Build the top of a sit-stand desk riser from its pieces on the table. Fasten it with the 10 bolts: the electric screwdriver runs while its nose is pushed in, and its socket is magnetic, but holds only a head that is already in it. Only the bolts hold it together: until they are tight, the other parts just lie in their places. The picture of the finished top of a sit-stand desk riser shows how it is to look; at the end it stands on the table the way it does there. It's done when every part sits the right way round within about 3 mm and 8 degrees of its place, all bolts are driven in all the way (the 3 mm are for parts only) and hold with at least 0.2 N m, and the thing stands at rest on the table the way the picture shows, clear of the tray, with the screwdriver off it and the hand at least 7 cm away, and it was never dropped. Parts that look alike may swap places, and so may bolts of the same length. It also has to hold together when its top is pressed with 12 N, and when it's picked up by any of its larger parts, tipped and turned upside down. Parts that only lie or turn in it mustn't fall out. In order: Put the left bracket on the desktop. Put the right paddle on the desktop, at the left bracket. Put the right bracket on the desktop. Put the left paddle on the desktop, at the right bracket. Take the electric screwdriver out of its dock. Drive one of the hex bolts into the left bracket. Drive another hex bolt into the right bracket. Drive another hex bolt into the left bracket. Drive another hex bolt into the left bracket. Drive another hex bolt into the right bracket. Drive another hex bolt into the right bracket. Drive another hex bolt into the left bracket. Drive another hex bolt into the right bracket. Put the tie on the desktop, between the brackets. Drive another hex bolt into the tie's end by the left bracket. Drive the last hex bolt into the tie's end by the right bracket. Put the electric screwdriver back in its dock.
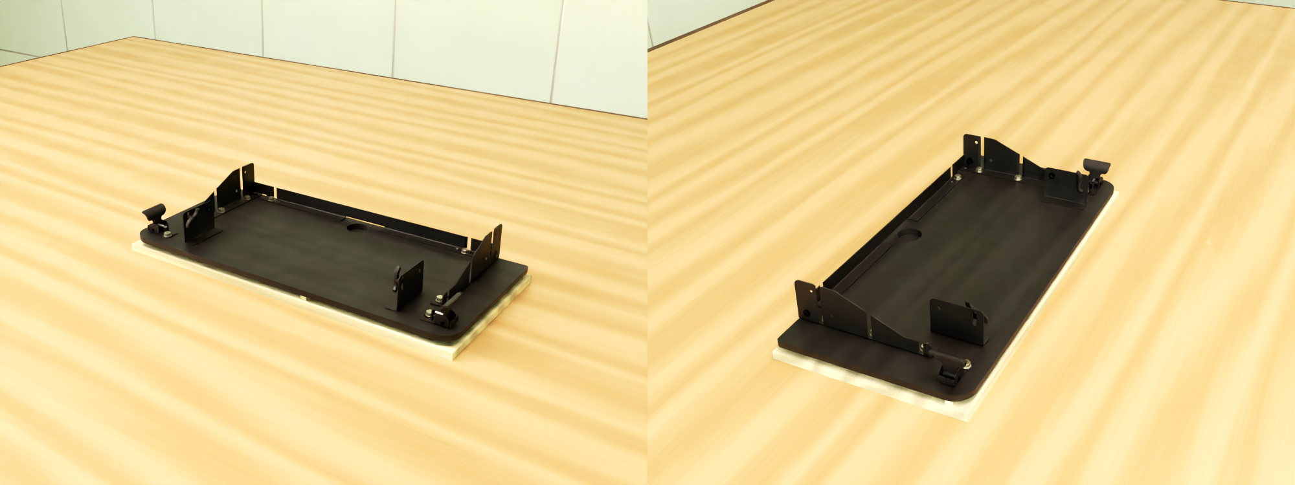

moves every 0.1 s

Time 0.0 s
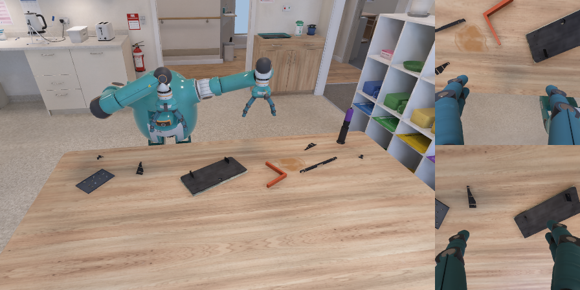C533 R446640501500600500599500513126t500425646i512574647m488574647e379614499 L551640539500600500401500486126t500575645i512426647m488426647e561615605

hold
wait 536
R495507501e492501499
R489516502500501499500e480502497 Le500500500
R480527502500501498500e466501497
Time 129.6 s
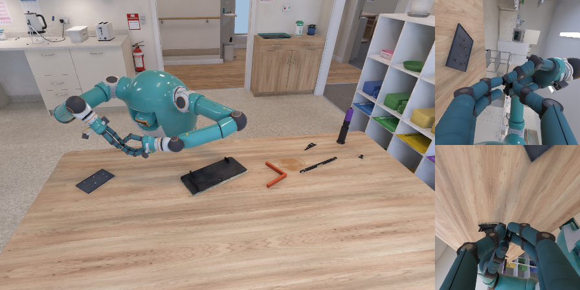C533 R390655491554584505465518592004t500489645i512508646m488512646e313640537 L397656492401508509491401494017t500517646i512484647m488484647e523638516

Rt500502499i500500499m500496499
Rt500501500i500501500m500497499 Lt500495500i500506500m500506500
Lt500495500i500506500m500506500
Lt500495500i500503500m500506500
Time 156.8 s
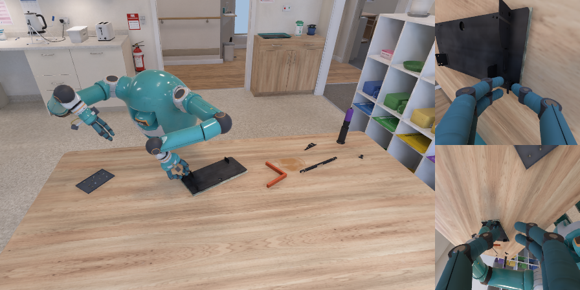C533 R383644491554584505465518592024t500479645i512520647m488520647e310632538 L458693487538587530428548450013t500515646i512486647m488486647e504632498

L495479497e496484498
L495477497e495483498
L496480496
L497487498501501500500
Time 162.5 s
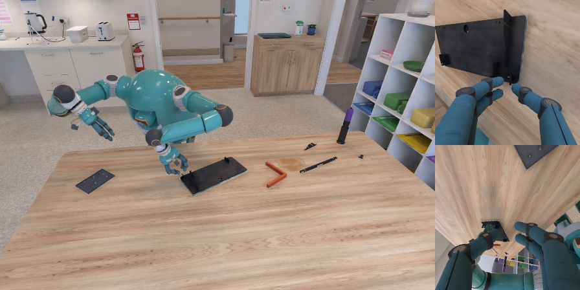C533 R383644491554584505465518592024t500479645i512520647m488520647e310632538 L457687486533591525425542449013t500515646i512486647m488486647e506624500

L503509502497500503500
L503509501497501503500
L502510502497501503500
L502510502498500503500
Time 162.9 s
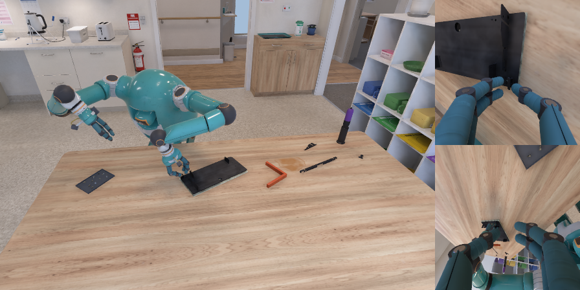C533 R383644491554584505465518592024t500479645i512520647m488520647e310632538 L458691487530593520423536447013t500515646i512486647m488486647e509623503

L502508502499500502500
L502507501
L501506501
L501504500
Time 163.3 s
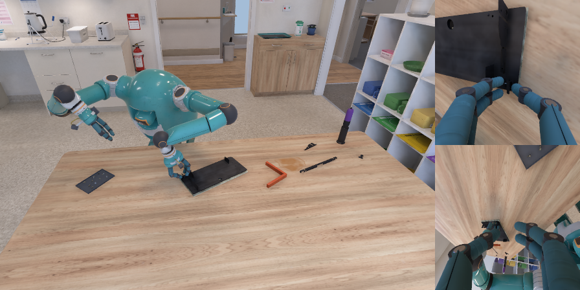C533 R383644491554584505465518592024t500479645i512520647m488520647e310632538 L459694488528594519422534447013t500515646i512486647m488486647e510624504

L501502500
L500501500
hold
Lt500494500i500506500m500506500
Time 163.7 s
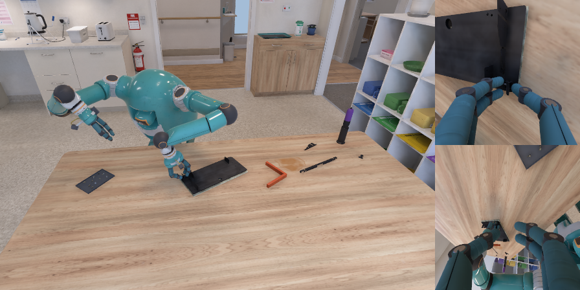C533 R383644491554584505465518592024t500479645i512520647m488520647e310632538 L459695488528594519422534447013t500515646i512486647m488486647e510624504

hold
Lt500494500i500506500
Lt500494500i500506500m500506500
Lt500498499i500502499m500502499
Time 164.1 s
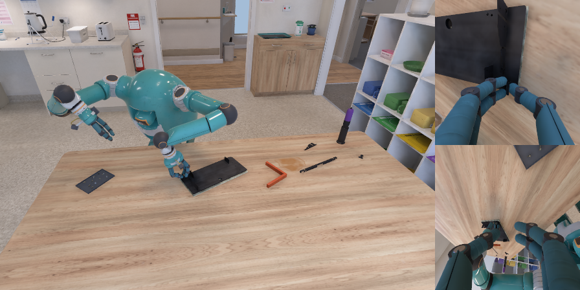C533 R383644491554584505465518592024t500479645i512520647m488520647e310632538 L459695488528594519422534447001t500509646i512491648m488491647e510624504

Lt500496498i500504498m500504498
hold
Lt500494497i500505498m500505498
Lt500495498
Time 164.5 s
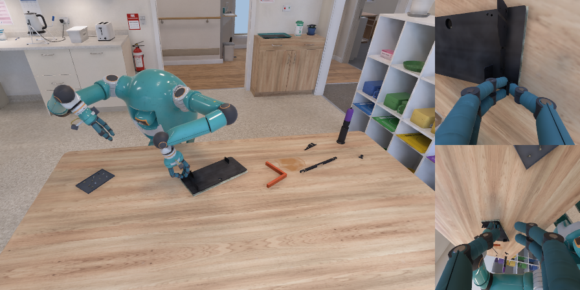C533 R383644491554584505465518592024t500479645i512520647m488520647e310632538 L459695488528594519422534447000t500508645i512492647m488492647e510624504

hold
hold
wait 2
L500498501
L499493501
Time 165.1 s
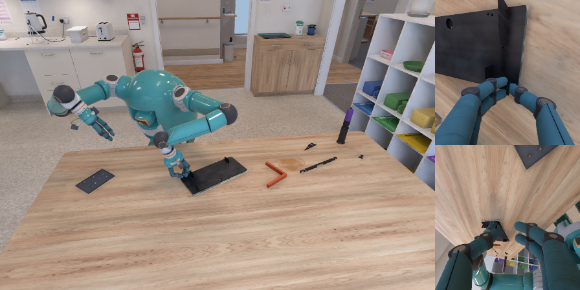C533 R383644491554584505465518592024t500479645i512520647m488520647e310632538 L459694488528594520422534447000t500509645i512492647m488492647e510624504

L495491503
L489493506
L487496508499500499500
L488498507
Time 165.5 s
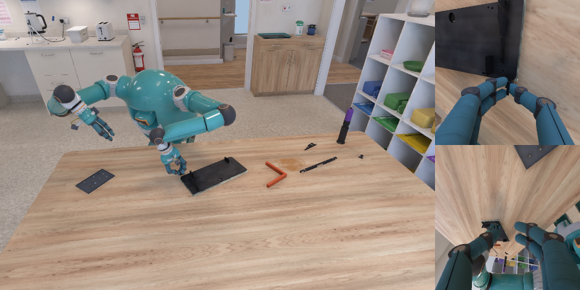C533 R382644491554584505465518592024t500479645i512520647m488520647e310632538 L455692491529594519423534447000t500509645i512492647m488492647e509624502

L491499505
L493500504e495498497
Re500502499
Le499499499
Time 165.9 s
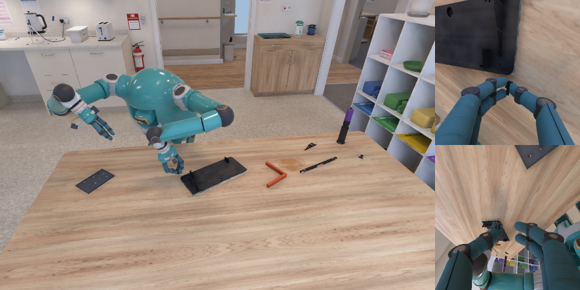C533 R382644491554584505465518592024t500479645i512520647m488520647e310631538 L452692492529594519423535447000t500509645i512492647m488492647e507624500

hold
L499497499
hold
hold
hold
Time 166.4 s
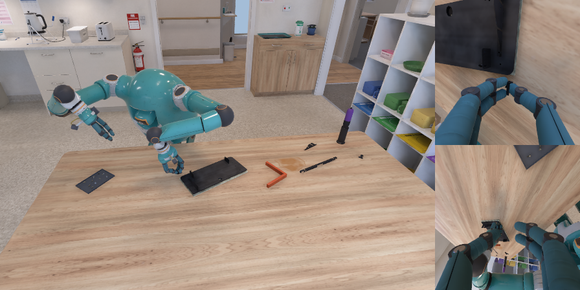C533 R383644491554584505465518592024t500479645i512520647m488520647e310632538 L452692492529594519423534447000t500509645i512492647m488492647e506624500

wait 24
Li500504499
hold
hold
hold
hold
hold
hold
hold
hold
hold
hold
hold
Li500504498
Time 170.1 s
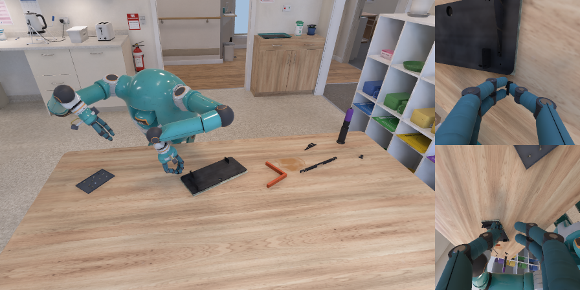C533 R383644491554584505465518592024t500479645i512520647m488520647e310632538 L452692492529594519423534447000t500509645i512492647m488492647e506624500

hold
hold
hold
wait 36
L502500499
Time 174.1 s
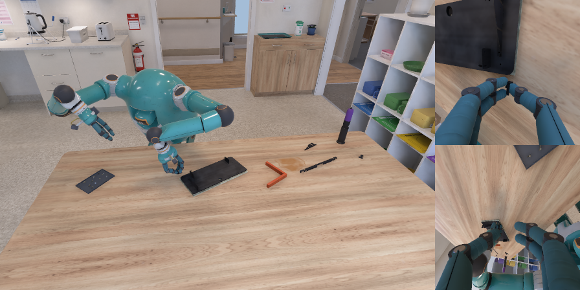C533 R383644491554584505465518592024t500479645i512520647m488520647e310632538 L452692492529594519423534447000t500509645i512492647m488492647e506624500

L505500497501499500500
L509500494501498501500
L513501491501497501500
L513502491501497501500
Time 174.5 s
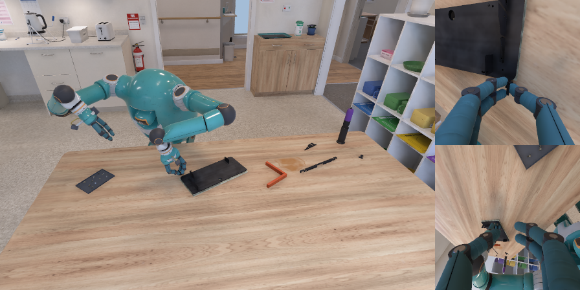C533 R383644491554584505465518592024t500479645i512520647m488520647e310632538 L456692490527594521424534445000t500509645i512492647m488492647e509623502

L511503493
L507503495500499500500
L503504498
L500504500
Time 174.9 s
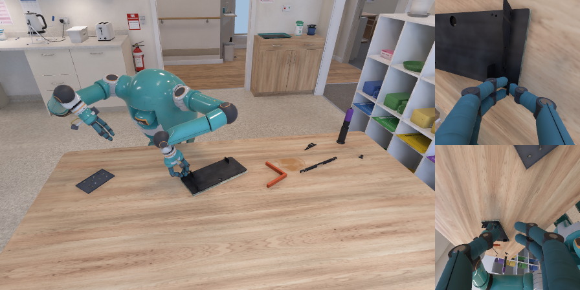C533 R383644491554584505465518592024t500479645i512520647m488520647e310632538 L459693487526594522425534444000t500509645i512492647m488492647e511623504

hold
hold
L500500500
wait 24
L500501500
L500502500
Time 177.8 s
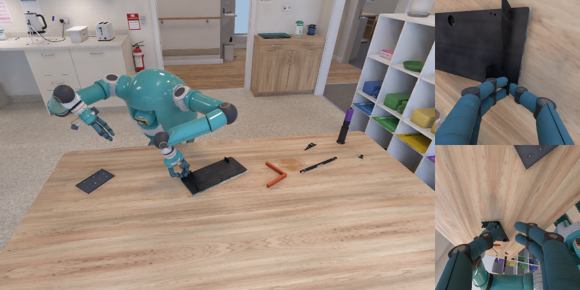C533 R383644491554584505465518592024t500479645i512520647m488520647e310632538 L459694487526594522425534444000t500509645i512492647m488492647e510623504

L500502500
L500502500
L500502500
L500502500
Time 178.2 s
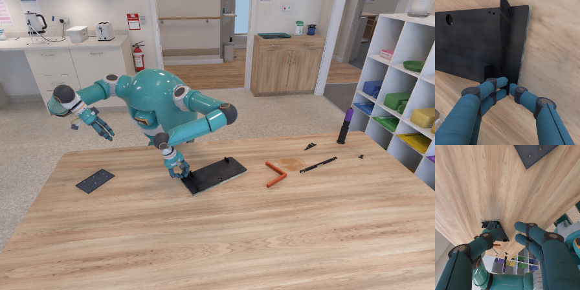C533 R383644491554584505465518592024t500479645i512520647m488520647e310632538 L459695488526594522425534444000t500509645i512492647m488492647e510624504

L500502500
L500502500
L500500500
hold
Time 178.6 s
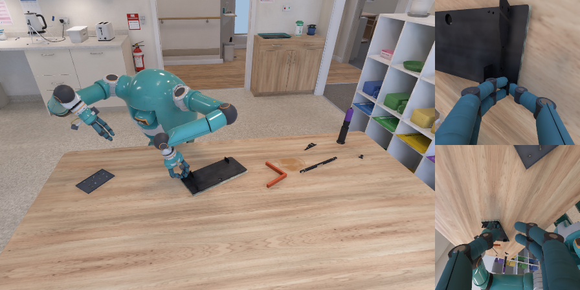C533 R382644491554584505465518592024t500479645i512520647m488520647e310632538 L459695488527594522425534444000t500508645i512492647m488492647e510624503

hold
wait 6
Lt500498499i500502499m500503499
Lt500499500i500501500m500501500
Lt500501500i500499500m500499500
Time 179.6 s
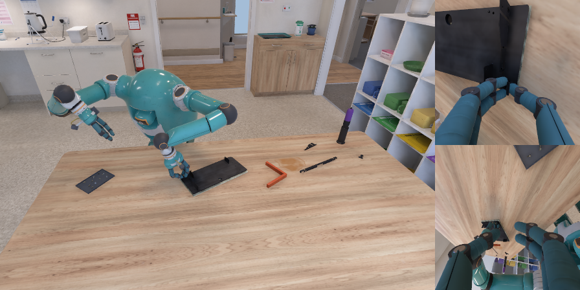C533 R382644491554584505465518592024t500479645i512520647m488520647e310632538 L459695488527594522425534444000t500509645i512492647m488492647e510624504

Lt500503500i500497500m500497500
hold
hold
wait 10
Lt500504500i500496500m500497500
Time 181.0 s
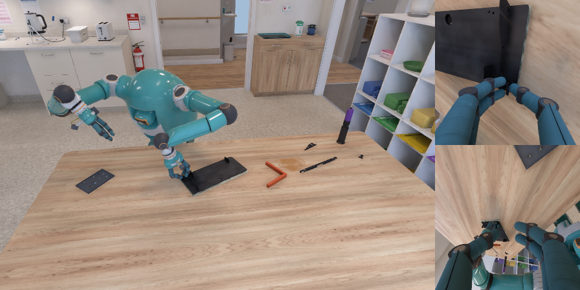C533 R383644491554584505465518592024t500479645i512520647m488520647e310632538 L459695488527594522425534444006t500512645i512489647m488489647e510624504

hold
hold
hold
L500498500
L499493499
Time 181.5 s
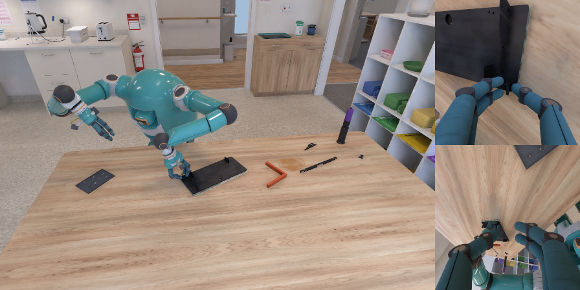C533 R383644491554584505465518592024t500479645i512520647m488520647e310632538 L459695488527594522425534444013t500516645i512485647m488486647e510624504

L497486498
L496480497
L495477496
L495479497
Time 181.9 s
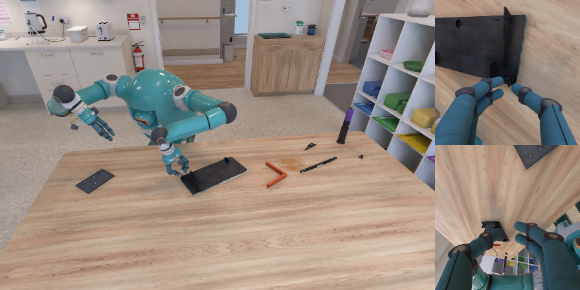C533 R383644491554584505465518592024t500479645i512520647m488520647e310632538 L457687486526594522425534444013t500516645i512485647m488486647e510622503

L496484498
L498489498
L499494499
hold
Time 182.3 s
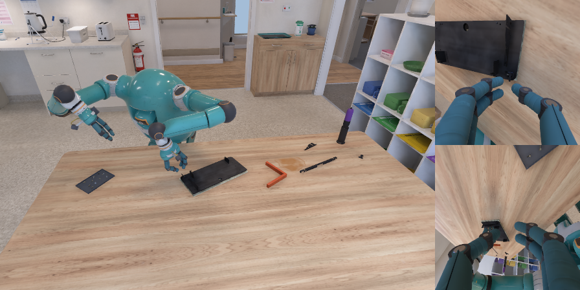C533 R383644491554584505465518592024t500479645i512520647m488520647e310632538 L456682486526594522425534444013t500516645i512485647m488486647e509621503

L500499500
hold
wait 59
B498504503
B495509507
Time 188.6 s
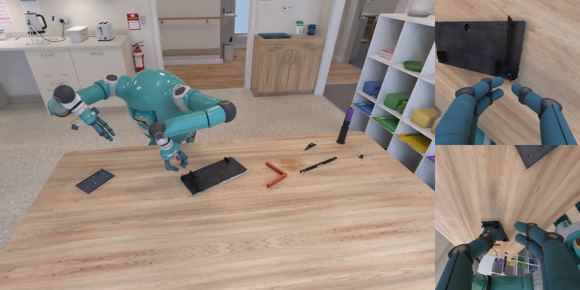C533 R384644490554584505464518592024t500479645i512520647m488520647e311632538 L457682486527594522425534443013t500516645i512485647m488486647e510621503

B492515512
B490521516
B487526520
B485529523
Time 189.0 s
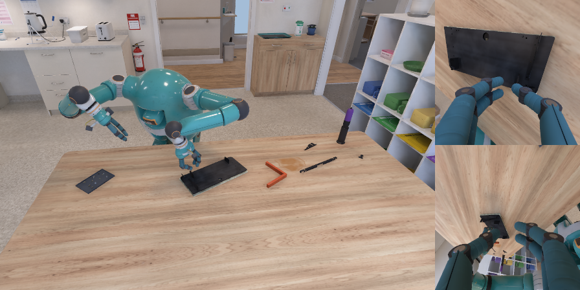C533 R401644490554584508459518590024t500479645i512520647m488520647e324632534 L474682489525594523428534440013t500516645i512485647m488486647e524621508

B483532525
B482534527
L500500500 B482535528
B482535528
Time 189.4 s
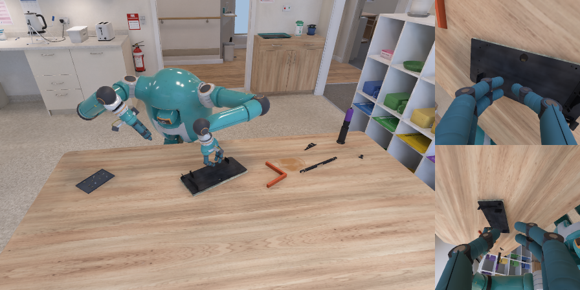C533 R427644491553584512452518586024t500479645i512520647m488520647e346632529 L501682497523594525433534434013t500516645i512485647m488486647e548620520

B482535528
B482533527
B484531525
B486528522
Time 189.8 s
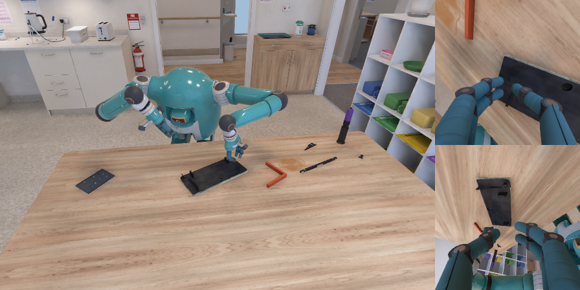C533 R452644495552584516446518582024t500479645i512520647m488520647e369632526 L525682506521594527439534429013t500516645i512485647m488486647e570621532

B488523518
B490518514
B493513511
B496508506
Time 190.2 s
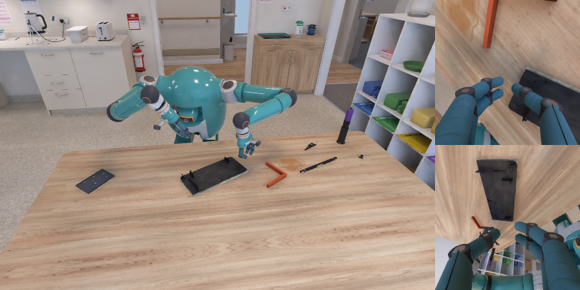C533 R465644498551584518442518580024t500479645i512520647m488520647e382632525 L537682511520594528442534426013t500516645i512485647m488486647e583621541

B499504503
B500504503
B499508506
B497514510
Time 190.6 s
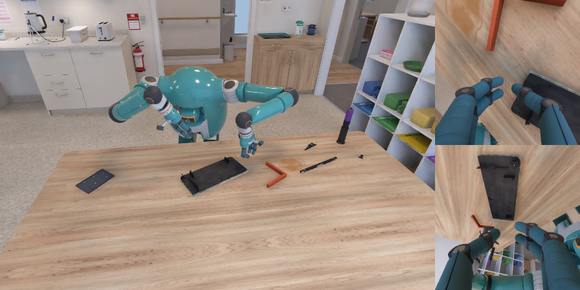C533 R469644497551584519441518579024t500479645i512520647m488520647e386632524 L541682512520594528443534426013t500516645i512485647m488486647e587621542

B495520514
B494525518
B494529521
B493532523
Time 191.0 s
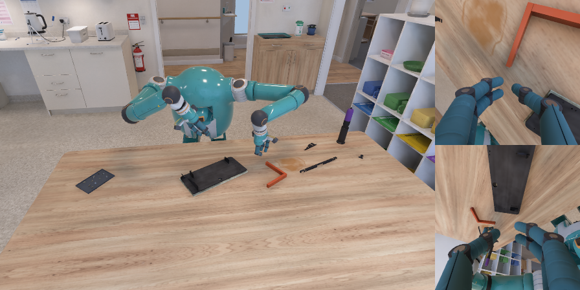C533 R487644499550584522437518576024t500479645i512520647m488520647e401632521 L558682518518594529447534422013t500516645i512485647m488486647e601621550

B493534524
B492536525
B492536526
B492536527
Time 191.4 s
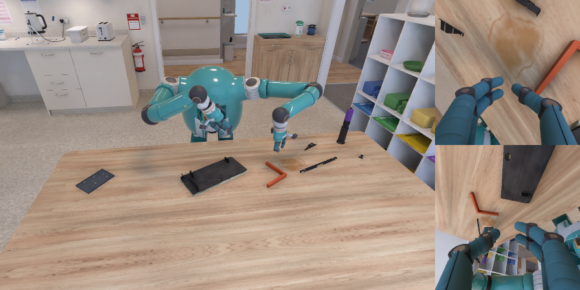C533 R513644503548584526431518570024t500479645i512520647m488520647e424632518 L582682527516594530453534419013t500516645i512485647m488486647e621621562

B492535526
B493533524
B493531522
B494528521
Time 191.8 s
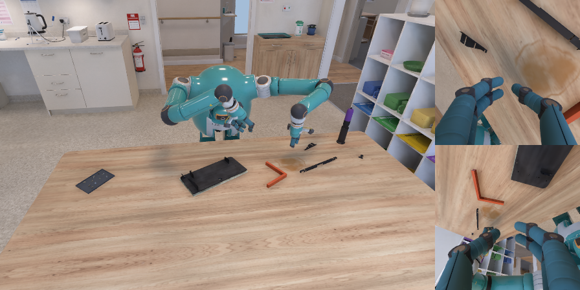C533 R535644508546584529426518565024t500479645i512520647m488520647e447632517 L603682537513594531459534415013t500516645i512485647m488486647e640621575

B495524518
B496520514
B497515510
B498509507
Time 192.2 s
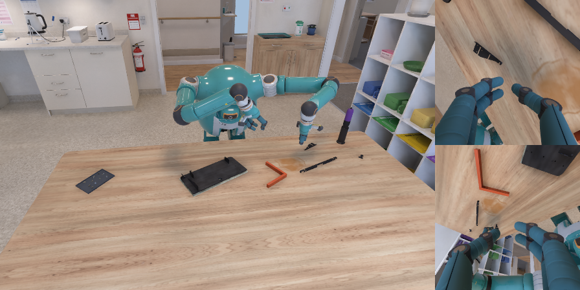C533 R548644512545584531424518562024t500479645i512520647m488520647e460632517 L614682544512594532462534414013t500516645i512485647m488486647e651621584

hold
hold
hold
hold
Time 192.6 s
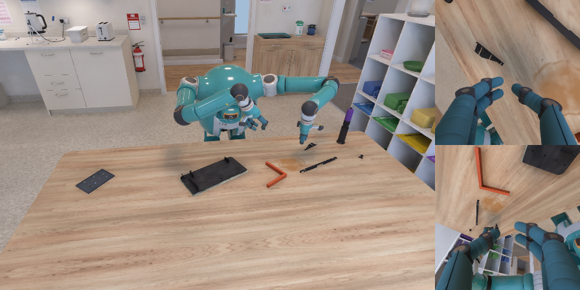C533 R548644512545584531424518562024t500479645i512520647m488520647e462632517 L614682544512594532463534414013t500516645i512485647m488486647e651621585

hold
hold
hold
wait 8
Lt500506503i500494502m500494502
